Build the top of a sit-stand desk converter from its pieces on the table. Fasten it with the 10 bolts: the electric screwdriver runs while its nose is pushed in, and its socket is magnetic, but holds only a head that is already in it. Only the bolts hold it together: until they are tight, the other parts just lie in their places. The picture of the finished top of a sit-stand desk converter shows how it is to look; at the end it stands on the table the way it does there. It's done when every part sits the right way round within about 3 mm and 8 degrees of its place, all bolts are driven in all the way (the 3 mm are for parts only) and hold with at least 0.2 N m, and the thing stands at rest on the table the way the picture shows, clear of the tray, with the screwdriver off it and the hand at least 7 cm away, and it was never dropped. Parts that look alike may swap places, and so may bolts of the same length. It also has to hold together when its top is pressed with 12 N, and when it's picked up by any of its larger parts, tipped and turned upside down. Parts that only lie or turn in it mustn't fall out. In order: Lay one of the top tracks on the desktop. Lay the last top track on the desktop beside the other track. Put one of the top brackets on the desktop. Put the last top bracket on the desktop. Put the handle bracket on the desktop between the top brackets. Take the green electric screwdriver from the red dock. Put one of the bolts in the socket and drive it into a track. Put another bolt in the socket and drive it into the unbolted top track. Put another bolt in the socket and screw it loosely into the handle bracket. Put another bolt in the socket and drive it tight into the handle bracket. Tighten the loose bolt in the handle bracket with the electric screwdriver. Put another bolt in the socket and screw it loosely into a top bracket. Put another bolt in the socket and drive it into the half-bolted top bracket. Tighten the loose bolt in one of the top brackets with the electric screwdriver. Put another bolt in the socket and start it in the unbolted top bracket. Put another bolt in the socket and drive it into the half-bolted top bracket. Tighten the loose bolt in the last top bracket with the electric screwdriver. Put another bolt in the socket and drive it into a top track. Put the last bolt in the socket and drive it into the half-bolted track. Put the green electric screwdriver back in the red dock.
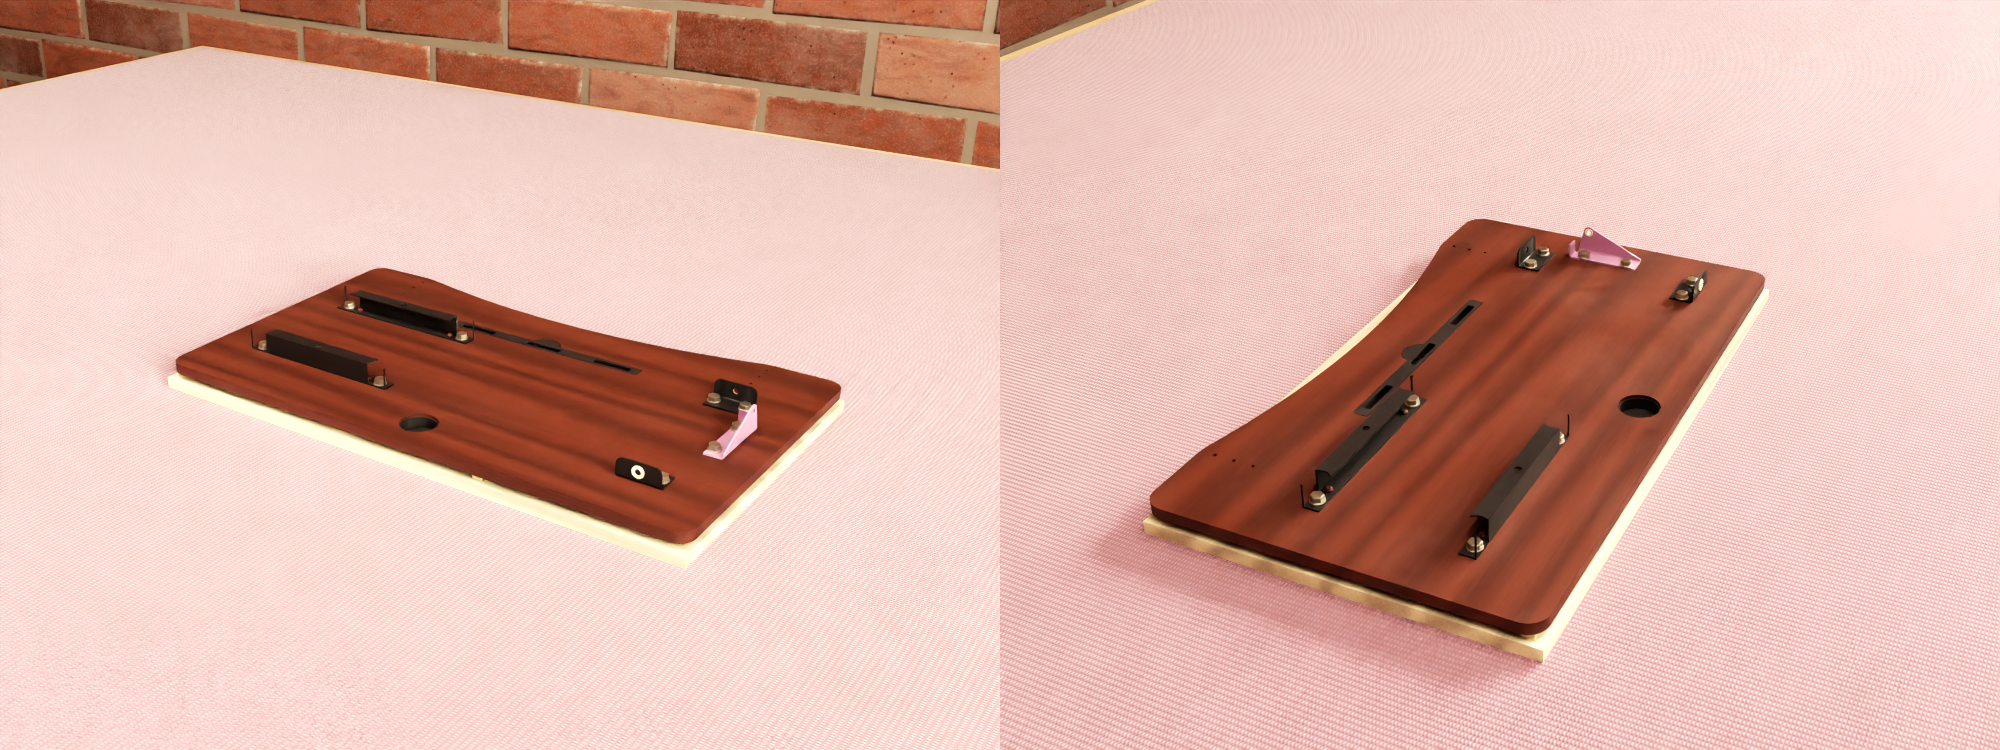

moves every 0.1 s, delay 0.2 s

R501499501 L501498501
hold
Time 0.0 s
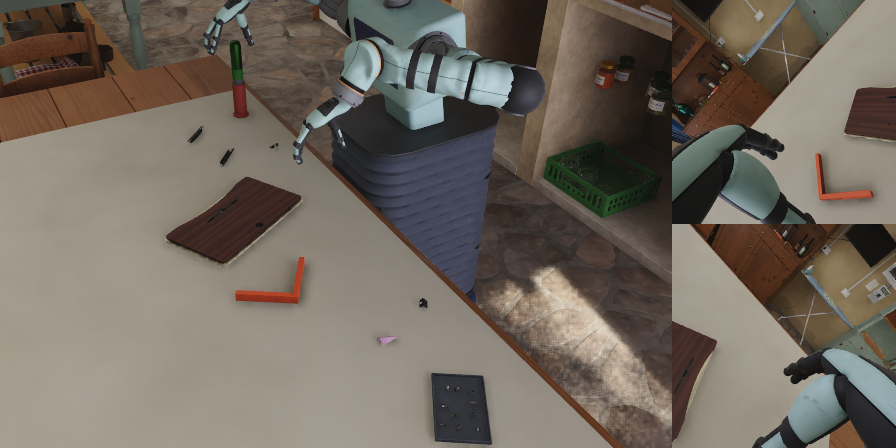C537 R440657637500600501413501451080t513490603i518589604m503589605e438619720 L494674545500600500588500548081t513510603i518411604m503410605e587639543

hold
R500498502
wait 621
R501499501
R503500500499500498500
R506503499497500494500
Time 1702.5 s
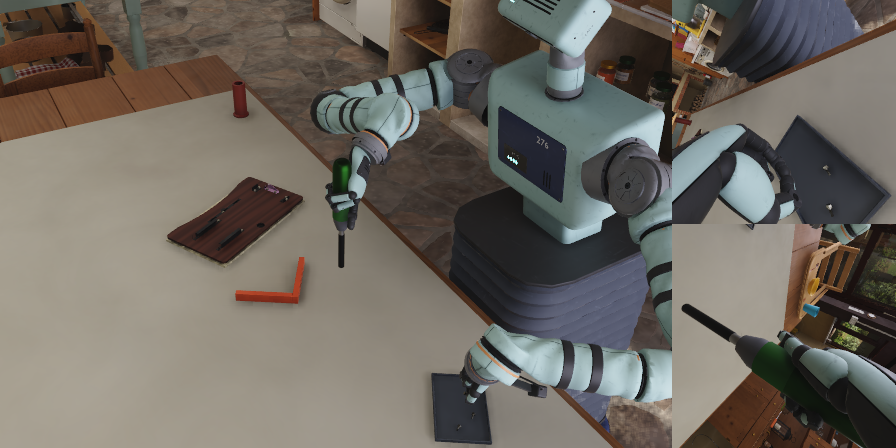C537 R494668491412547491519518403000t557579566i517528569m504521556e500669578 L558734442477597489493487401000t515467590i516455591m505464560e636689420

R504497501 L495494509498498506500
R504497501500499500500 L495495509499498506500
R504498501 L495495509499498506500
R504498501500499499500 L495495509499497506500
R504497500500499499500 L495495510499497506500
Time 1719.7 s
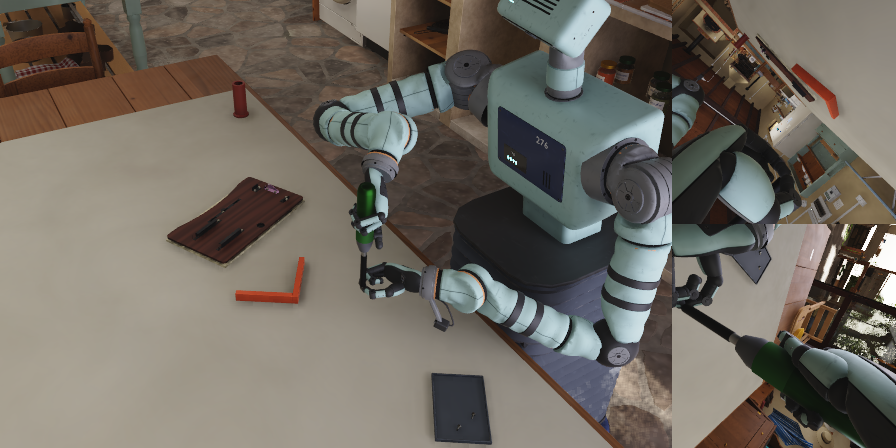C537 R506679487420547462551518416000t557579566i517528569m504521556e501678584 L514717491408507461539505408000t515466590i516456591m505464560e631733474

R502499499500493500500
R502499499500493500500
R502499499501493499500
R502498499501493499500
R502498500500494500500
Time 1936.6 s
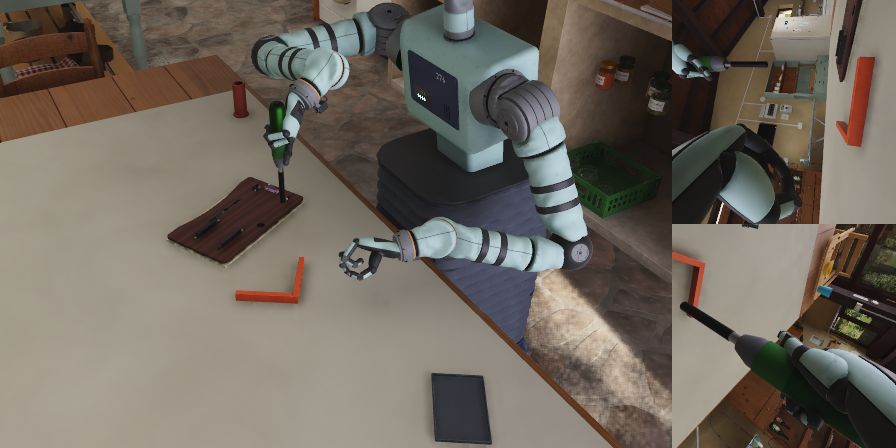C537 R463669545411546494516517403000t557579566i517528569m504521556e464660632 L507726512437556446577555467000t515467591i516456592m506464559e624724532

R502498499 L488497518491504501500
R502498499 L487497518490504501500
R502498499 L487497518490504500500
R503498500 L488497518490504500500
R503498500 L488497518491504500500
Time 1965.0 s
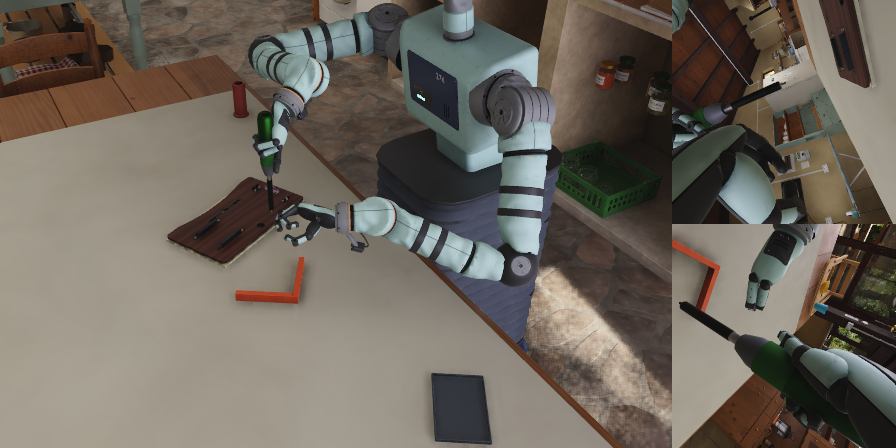C537 R457676546413546482529517406000t557579566i517528569m504521556e461664642 L474708519422531446562539432004t515473590i515448591m505464562e592720515

R485507505500503499500 L488472465518499500500
R484508505500504500500 L488468468518499500500
R483509506500504500500 L488465469517498499500
R482510507500504500500 L488463470517497499500
R482510507500504500500 L488463471517497499500
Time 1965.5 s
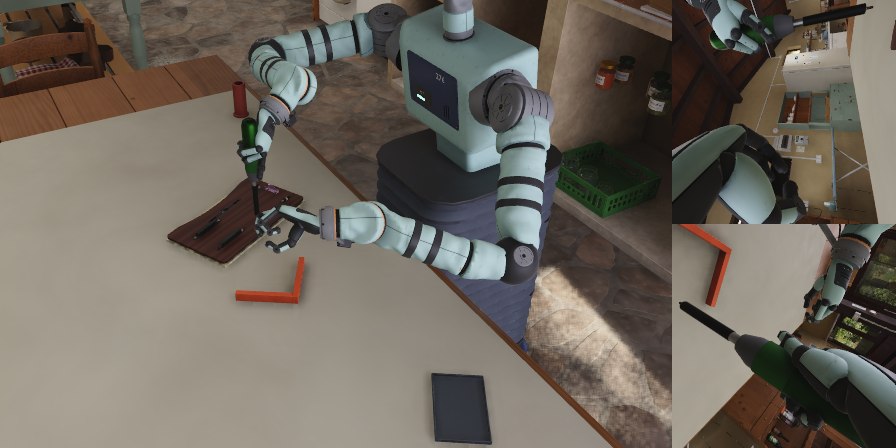C537 R448681549412546487523517404000t557579566i517528569m504521556e461667645 L467695499423548459563559450004t515473590i515448591m505464562e586705500

R482510507500504500500 L487464471517498499500
R483510506500504500500 L488465472518497499500e483467487
R483510506500504499500 L489468474518497498500
R484510506500503499500 L490474479517497498500
R485509505500503500500 L491485491517496498500
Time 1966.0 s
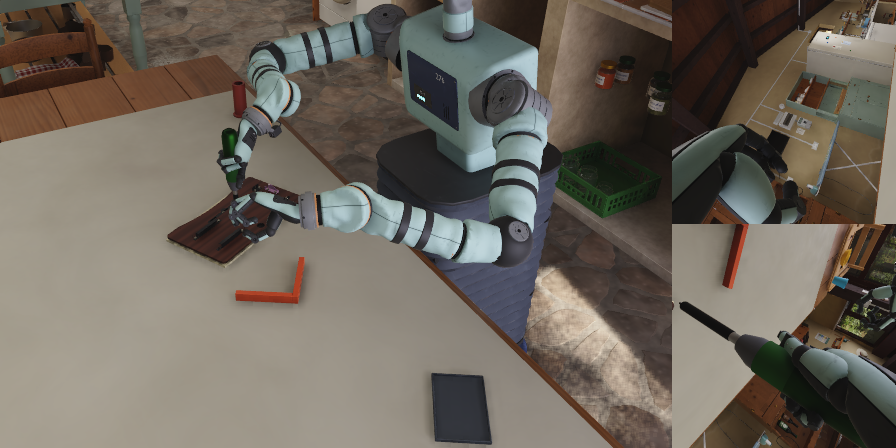C537 R437688552411546494515517403000t557579566i517528569m504521556e461670648 L459677482426562474567570476004t515473590i515448591m505464562e578687490

R487509505500503500500 L493499505516496497500
R488509505499503500500 L496513517516495496500
R489509504 L498523526517495496500
R492508503500502500500 L499529531517495496500
R493507503 L498531533516495496500
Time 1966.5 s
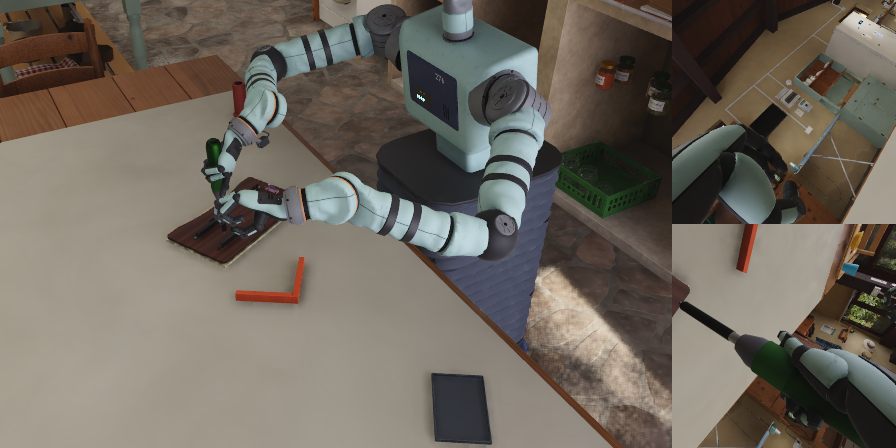C537 R429694554411546499509517402000t557579566i517528569m504521556e461673649 L455677483431572491572569505004t515473590i515448591m505464562e572683490

R495506503500501499500 L498531533516495496500
R497505503500501499500e500500500 L498530533516496495500
R498504502 L498530533516496495500
R499503501 L498531533516495494500
R500503501 L498532533516495493500
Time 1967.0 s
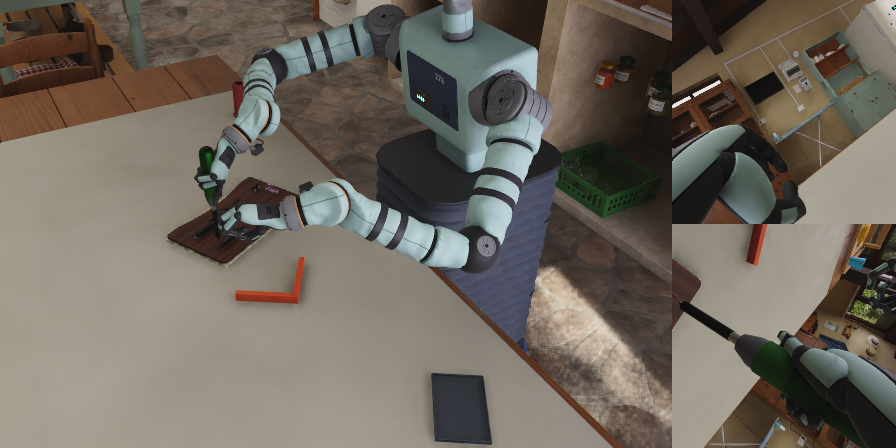C537 R425699555411546502507517402000t557579566i517528569m504521556e461675650 L454695501438578509576557532004t515473590i515448591m505464562e568700501

R500502501 L498532533516495494500
R501500501 L499532532515495493500
R501500501 L499531532515495493500
L498531531515495492500
L497531531515495492500
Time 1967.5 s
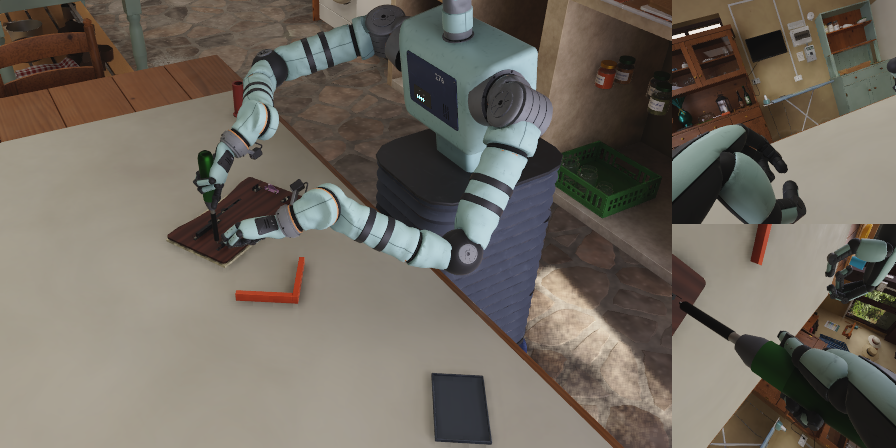C537 R424701555411546502507517402000t557579566i517528569m504521556e461676650 L452713519446579528577534554004t515473590i515448591m505464562e564712515

R502498501 L498531531514495492500
L499531528513495493500
L500527522510496494500
L501522516507498496500e498502509
L501515510504499498500e499498499
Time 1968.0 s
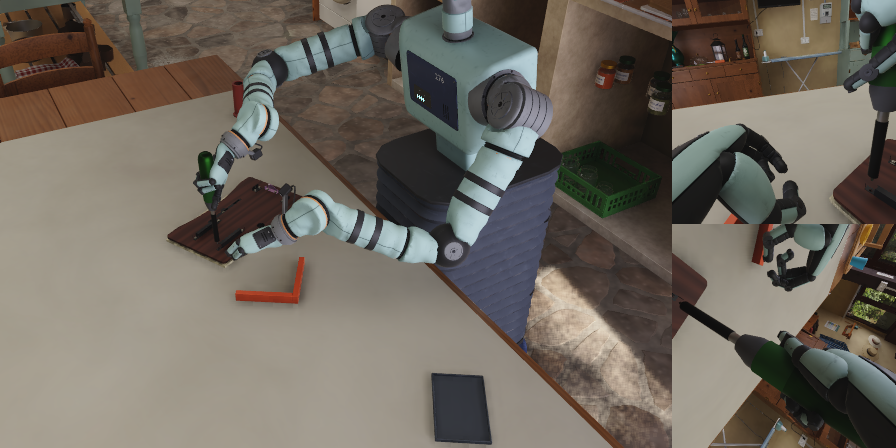C537 R424702555411546502507517402000t557579566i517528569m504521556e462676650 L451731536453576545574506567004t515473590i515448591m505464562e561720529

L501508503502499499500
L501503501
hold
hold
hold
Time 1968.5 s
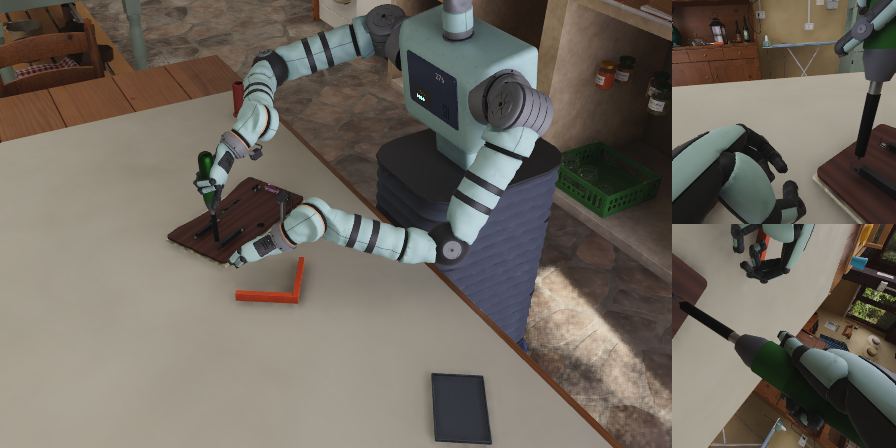C537 R424702555411546502507517402000t557579566i517528569m504521556e462676650 L450738539455575548573500568004t515473590i515448591m505464562e561720531

hold
hold
hold
hold
hold
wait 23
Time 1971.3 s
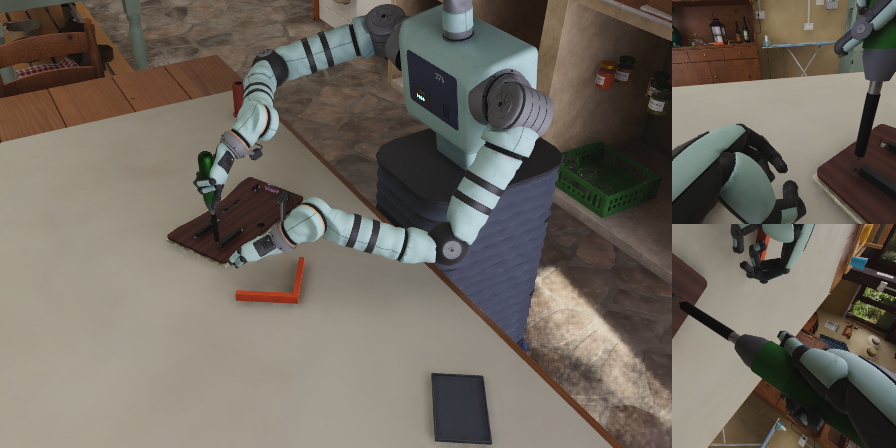C537 R424702555411546502507517402000t557579566i517528569m504521556e462676650 L450738539455575548573500568004t515473590i515448591m505464562e561721531

hold
hold
hold
hold
hold
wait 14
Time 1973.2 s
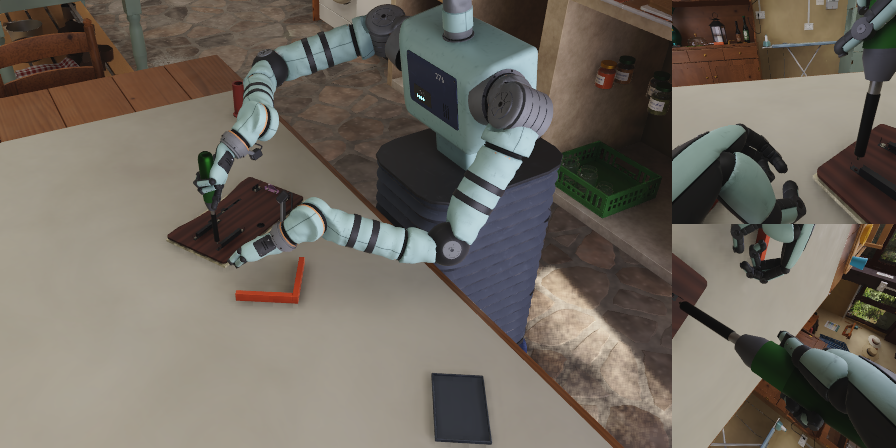C537 R424702555411546502507517402000t557579566i517528569m504521556e462676650 L450738539455575548573500568004t515473590i515448591m505464562e561721531

hold
hold
hold
hold
hold
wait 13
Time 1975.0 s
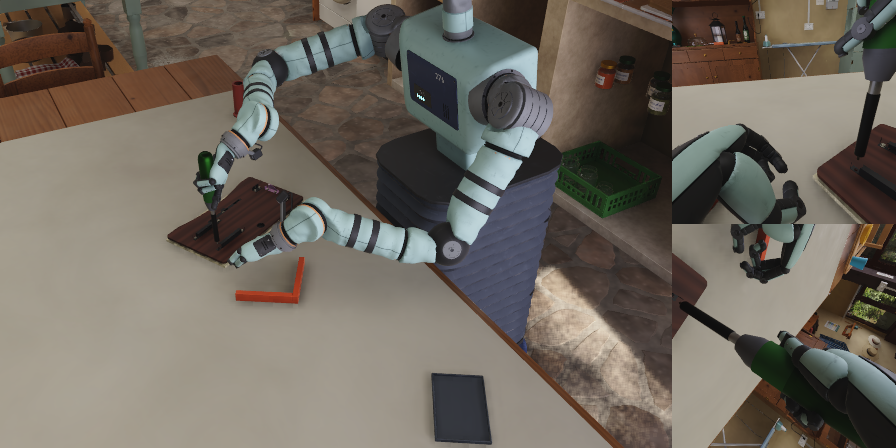C537 R424702555411546502507517402000t557579566i517528569m504521556e462676650 L450738539455575548573500568004t515473590i515448591m505464562e561721531

hold
hold
hold
hold
hold
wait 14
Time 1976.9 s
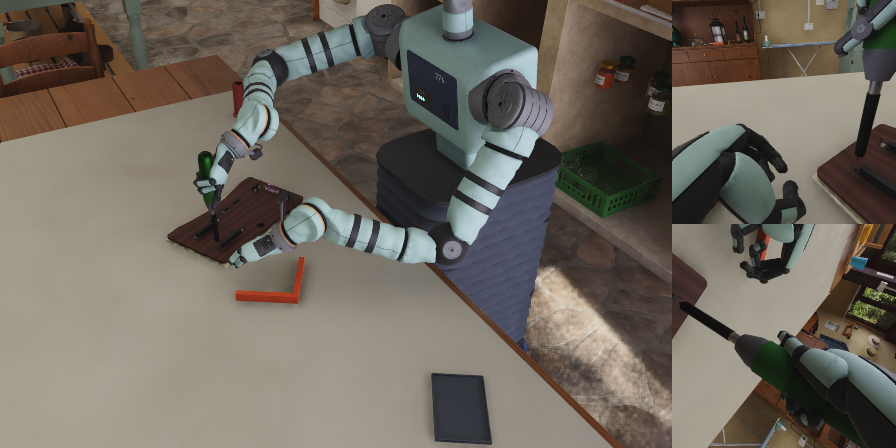C537 R424702555411546502507517402000t557579566i517528569m504521556e462676650 L450738539455575548573500568004t515473590i515448591m505464562e561721531

R501498500
R501502500
R501505501
R501504501
R501502501
hold
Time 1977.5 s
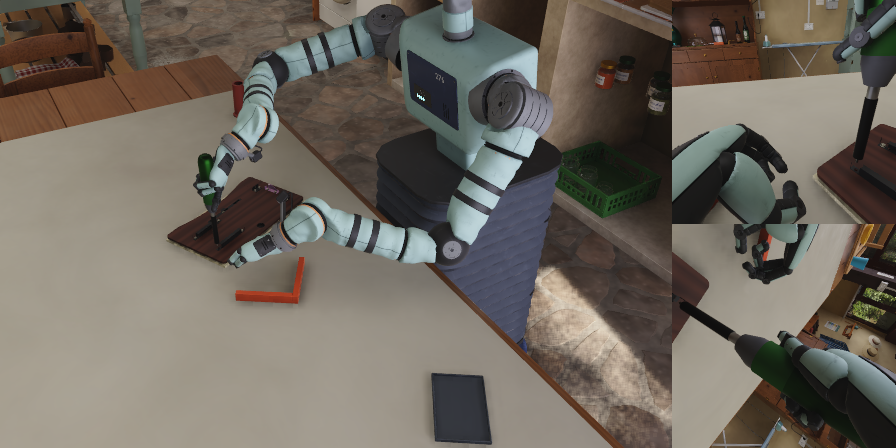C537 R424704555411546502507517402000t557579566i517528569m504521556e462677650 L450738539455575548573500568004t515473590i515448591m505464562e561721531

hold
hold
hold
hold
hold
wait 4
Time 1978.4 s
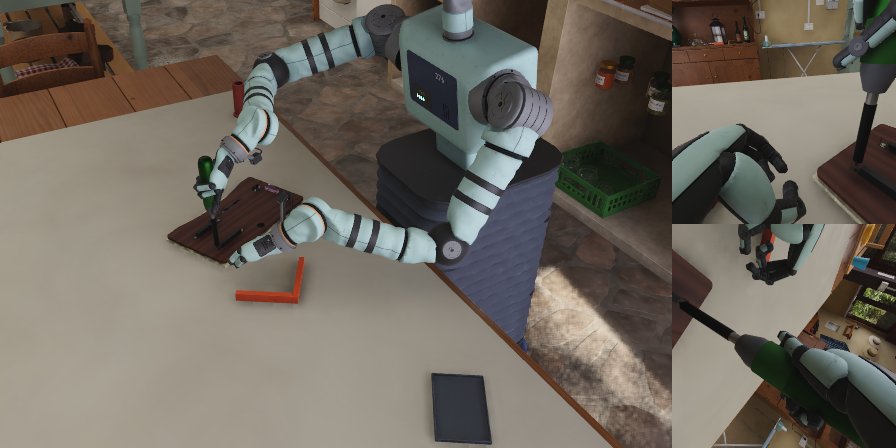C537 R424705555411546502507517402000t557579566i517528569m504521556e462678650 L450738539455575548573500568004t515473590i515448591m505464562e561720531

hold
hold
hold
hold
hold
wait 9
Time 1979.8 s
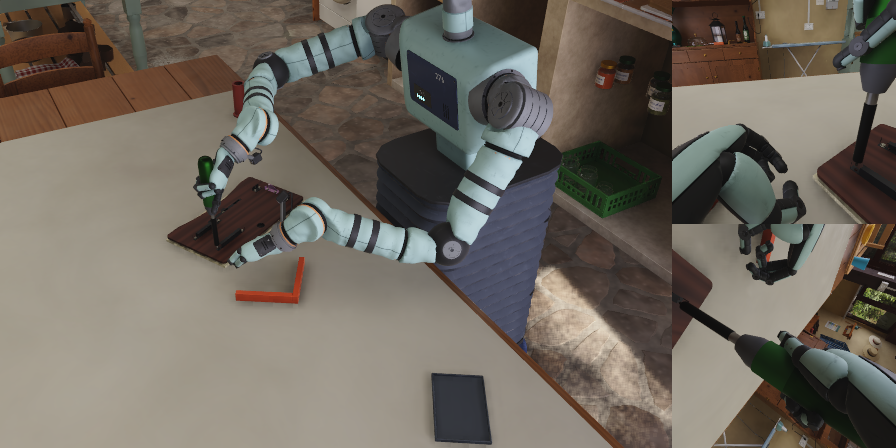C537 R424705555411546502507517402000t557579566i517528569m504521556e462678650 L450738539455575548573500568004t515473590i515448591m505464562e561721531

hold
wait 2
R502499501
hold
R502499500
hold
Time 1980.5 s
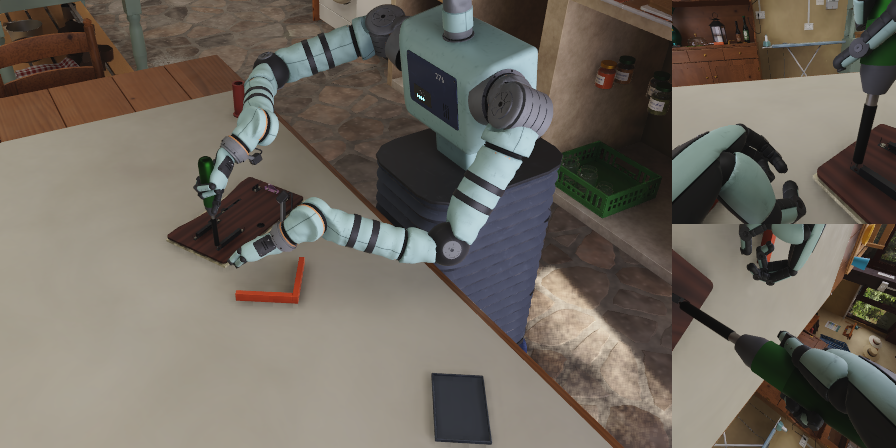C537 R424705555411546502507517402000t557579566i517528569m504521556e462678650 L450738539455575548573500568004t515473590i515448591m505464562e561720531

R502498501
R503498501
R503498501
R503498500
R503498500
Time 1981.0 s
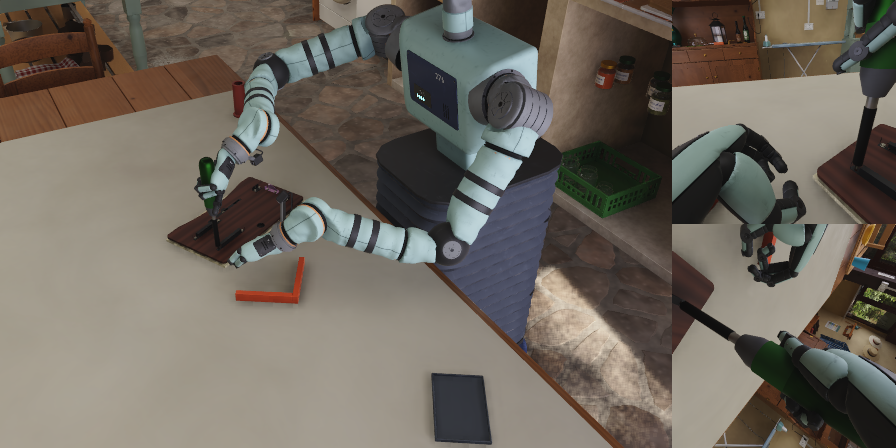C537 R424706555411546502507517402000t557579566i517528569m504521556e462678650 L450738539455575548573500568004t515473590i515448591m505464562e561720531

R502498501
R501499501
hold
R502498500
hold
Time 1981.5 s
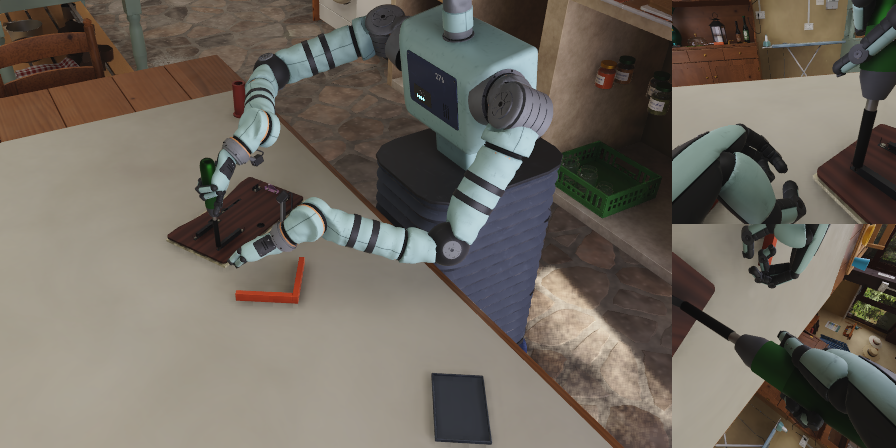C537 R425706555411546502507517402000t557579566i517528569m504521556e462679650 L450738539455575548573500568004t515473590i515448591m505464562e561720531

R502498501
R501498502
R501498500
hold
R502497501
hold
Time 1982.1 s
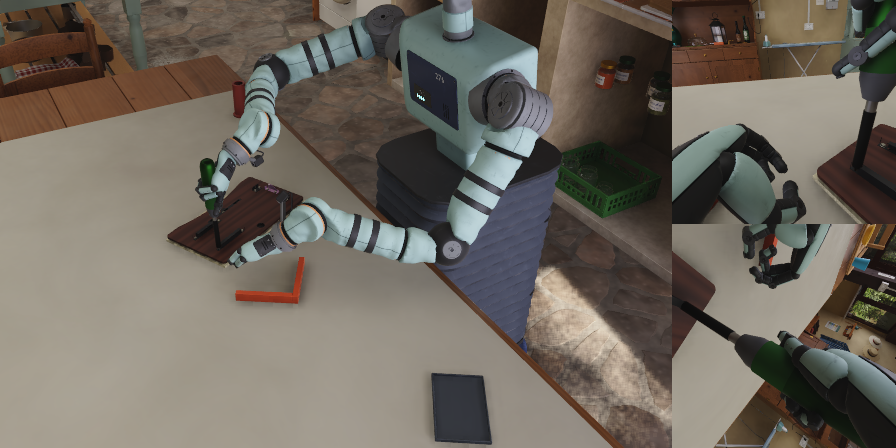C537 R425706555411546502507517402000t557579566i517528569m504521556e462679650 L450738539455575548573500568004t515473590i515448591m505464562e561720531

R501498501
R500498500
R502498500
hold
R502498501
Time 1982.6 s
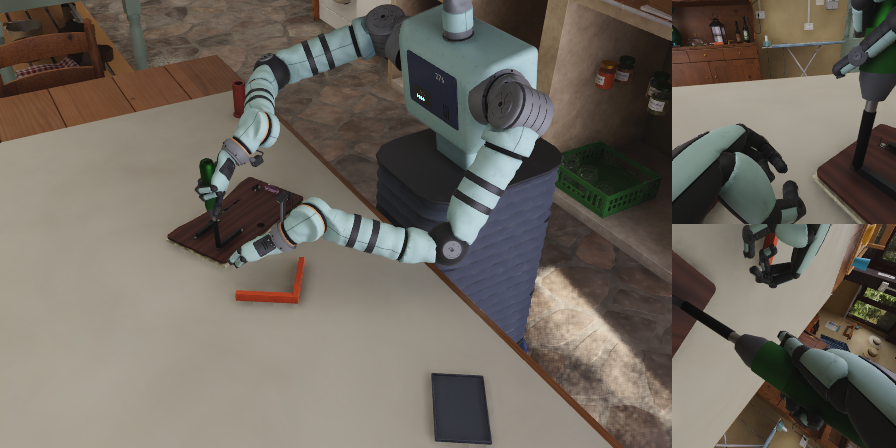C537 R424706555411546502507517402000t557579566i517528569m504521556e462679650 L450738539455575548573500568004t515473590i515448591m505464562e561721531

R502498501
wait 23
R501498501
R500498501
R500498501
R500498501
R501499501
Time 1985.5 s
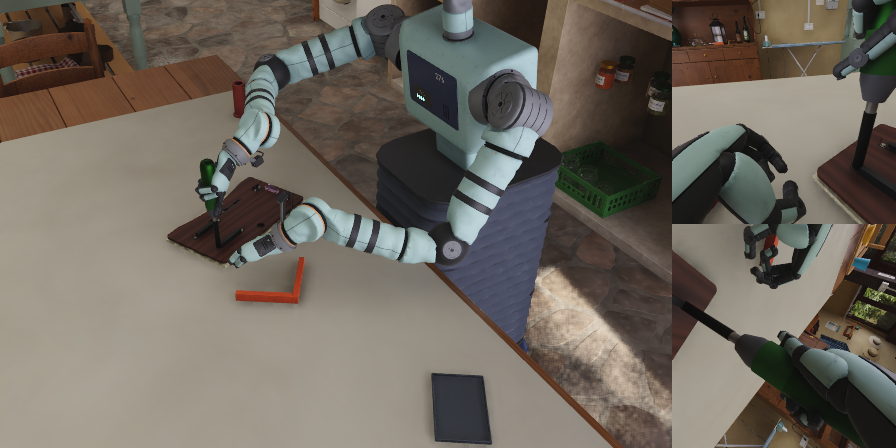C537 R424707555411546502507517402000t557579566i517528569m504521556e462679650 L450738539455575548573500568004t515473590i515448591m505464562e561720531

R501500501
hold
hold
hold
hold
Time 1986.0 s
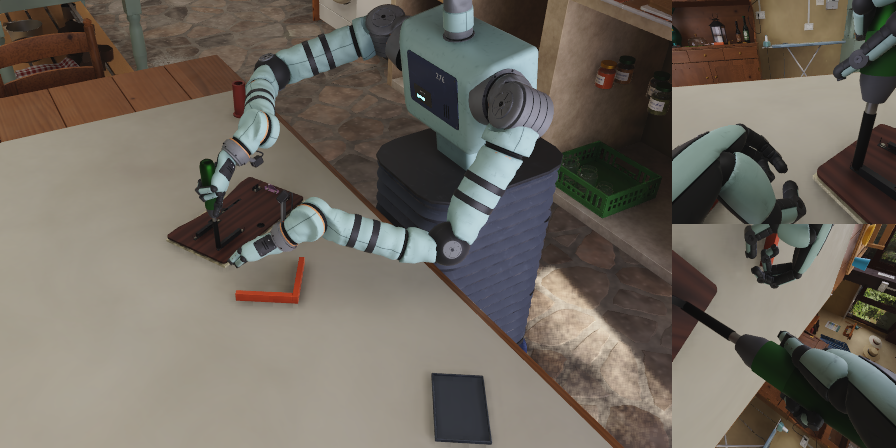C537 R424707555411547502507517402000t556579566i517527569m504521556e462679650 L451738539455575548573500568004t515473590i515448591m505464562e561720531

hold
Ri500498494
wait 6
R501499500
R502498500
R503497499
R504497499
R502497500
R500497502
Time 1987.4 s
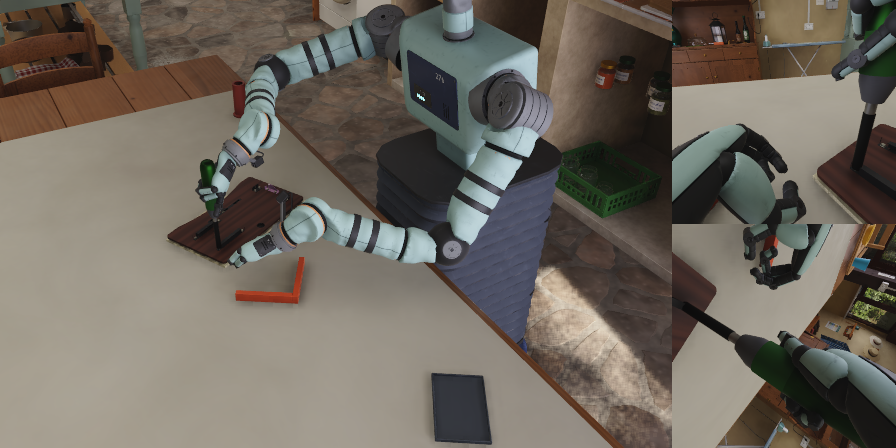C537 R425707555411546502507517402000t556579566i517527568m504521556e463679650 L450738539455575548573500568004t515473590i515448591m505464562e561720531

hold
R502498499
R502498499
R502498502
hold
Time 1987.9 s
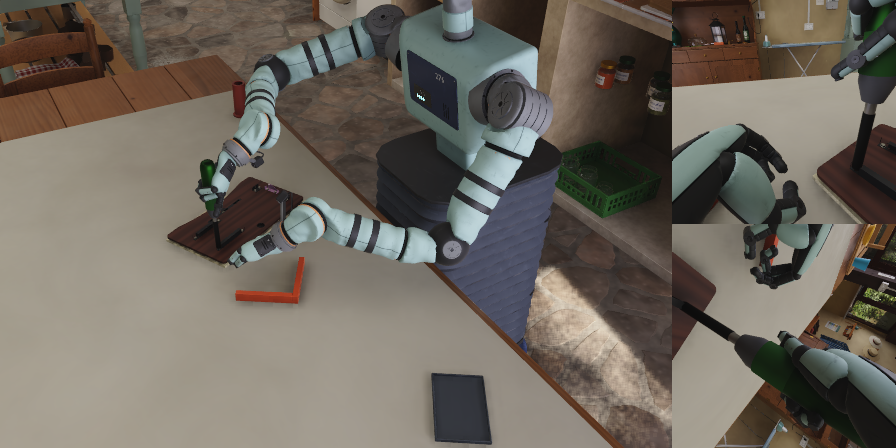C537 R425707555411546502507517402000t556579566i517527568m504521556e463679650 L450738539455575548573500568004t515473590i515448591m505464562e561721531

R500498499
R501498499
R503498501
R502498502
R500498501
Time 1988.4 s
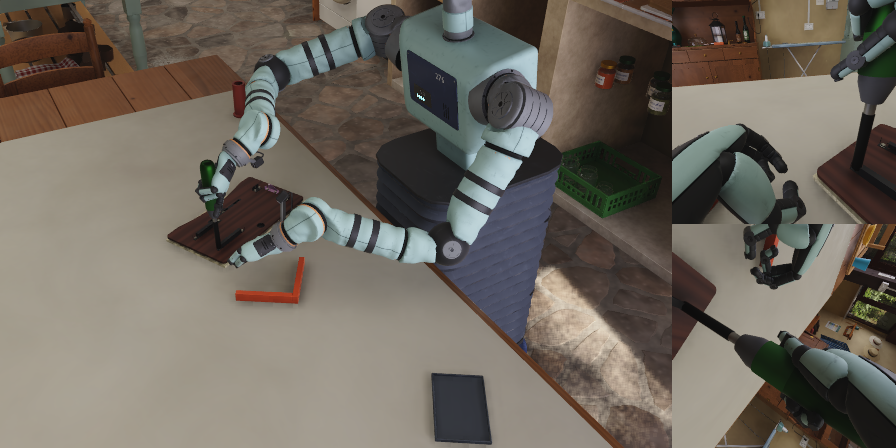C537 R425707555411546502507517402000t557579566i517527568m504521556e463679649 L450738539455575548573500568004t515473590i515448591m505464562e561720531

hold
R503498500
hold
R501499501
hold
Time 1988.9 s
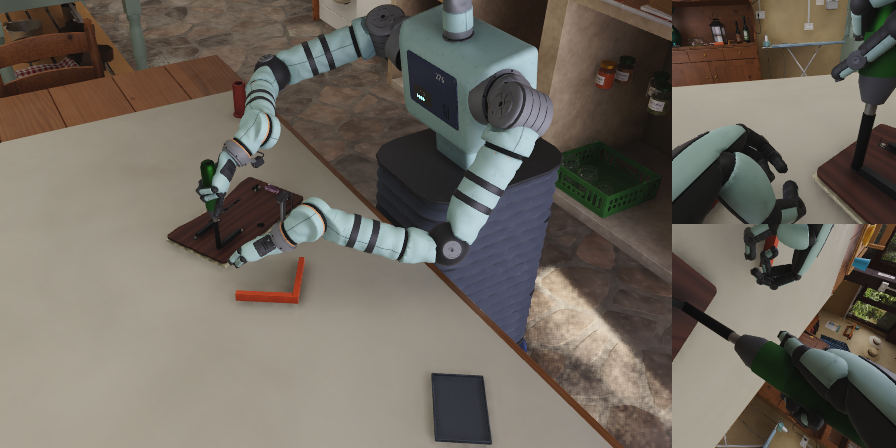C537 R425707555411546502507517402000t556579566i517527568m504521556e463680650 L450738539455575548573500568004t515473590i515448591m505464562e561720531

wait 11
R501500501
R501501501
R500502500
hold
R501501500
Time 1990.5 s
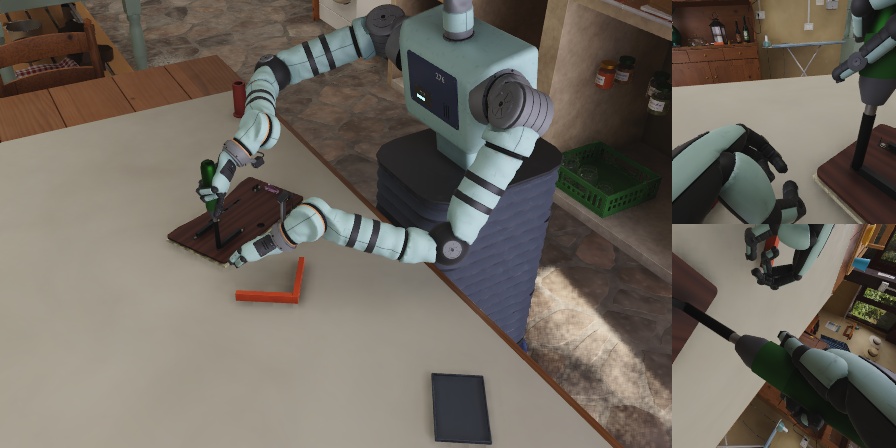C537 R425707555411546502507517402000t556579566i517527568m504521556e463680650 L451738539455575548573500568004t515473590i515448591m505464562e561720531

hold
R501501501i500498494
hold
R500501501
hold
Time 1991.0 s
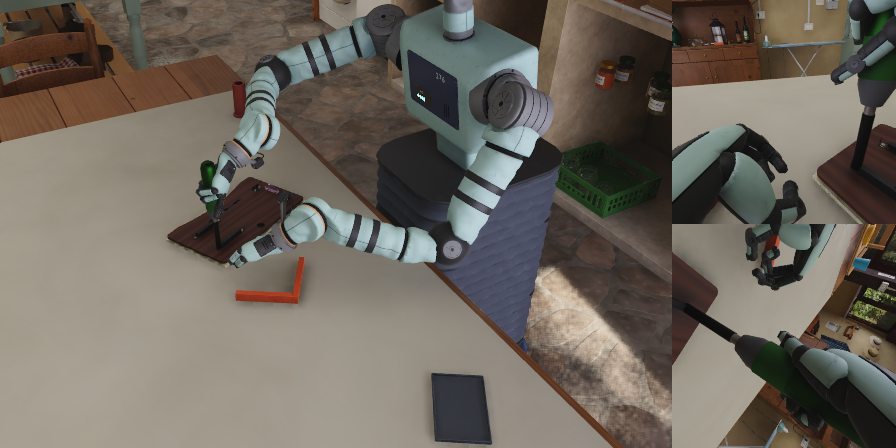C537 R425708555412547502507517402000t556579566i517527568m504521556e463680650 L451738539455575548573500568004t515473590i515448591m505464562e561720531

hold
hold
R501501500
hold
hold
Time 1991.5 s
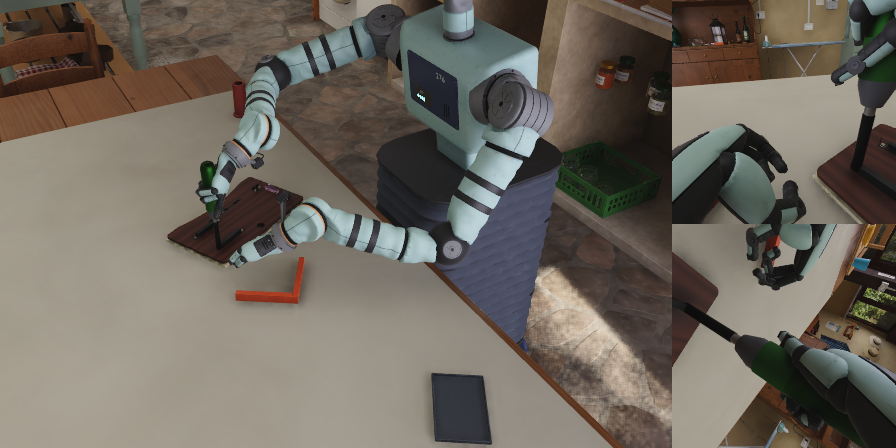C537 R425708555412547502507517402000t556579566i517527568m504521556e463680650 L451738539455575548573500568004t515473590i515448591m505464562e561720531

R501501501
hold
R500501501
R500502501
hold
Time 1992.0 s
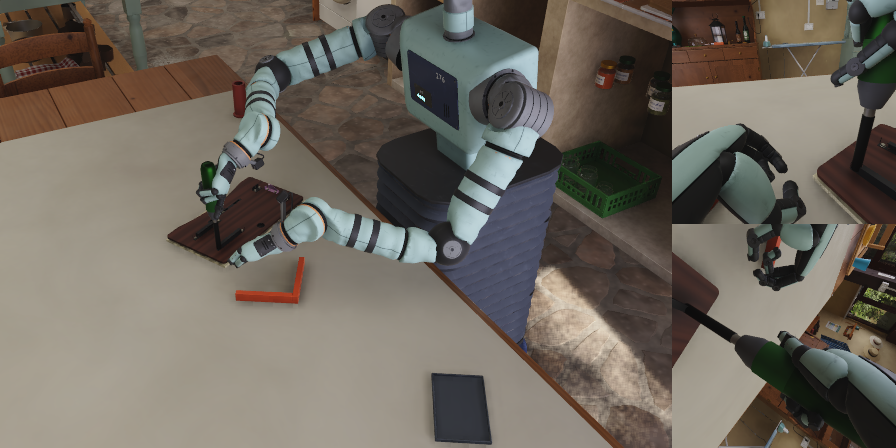C537 R425708555412547502507517402000t556579566i517527568m504521556e463680650 L451738539455575548573500568004t515473590i515448591m505464562e561720531

hold
hold
hold
hold
hold
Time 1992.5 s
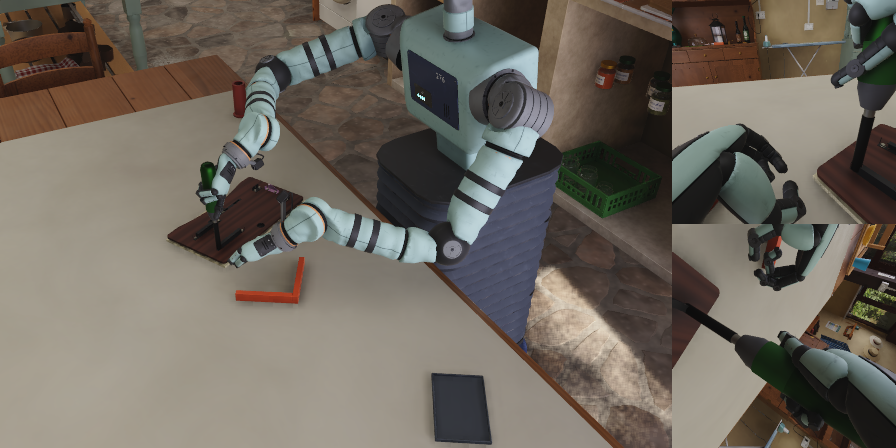C537 R425709555412547501507517402000t556579566i517527568m504521556e463680650 L451738539455575548573500568004t515473590i515448591m505464562e561720531

hold
R501501500500501501500
hold
hold
R500500501
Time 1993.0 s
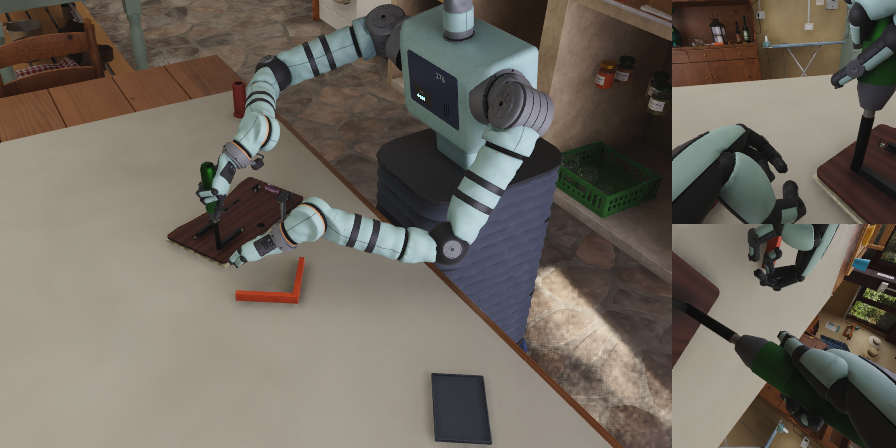C537 R425709555412547501507516402000t557579566i517527569m504521556e463680650 L451738539455575548573500568004t515473590i515448591m505464562e561720531

hold
hold
hold
hold
hold
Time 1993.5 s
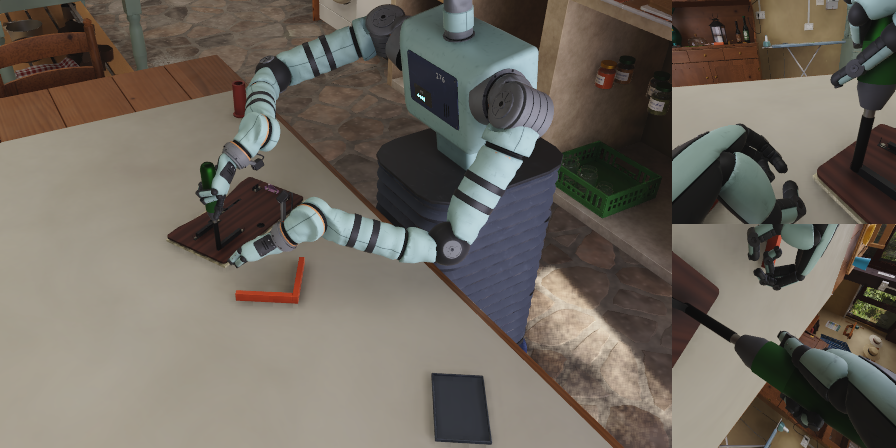C537 R425709555412547502507516402000t557579566i517527568m504521556e463680650 L451738539455575548573500568004t515473590i515448591m505464562e561720531

hold
hold
hold
R501496500
R500447500e492471497
